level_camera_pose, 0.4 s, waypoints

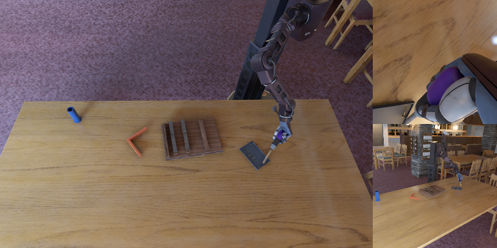R 509 1103 583, -56 58 -60, 81 52 -26, 21, tips 13 22 105, 19 55 105, 6 58 105, -9 36 47, -18 35 43. Base. Camera 1180, 1 85 52, 100 -2 0
R627776396444558440581552474021t500500500i500500500m500500500r500500500l500500500 B500500500

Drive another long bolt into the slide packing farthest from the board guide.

R627776396444558440581552474007t500517495i500495498m499489496
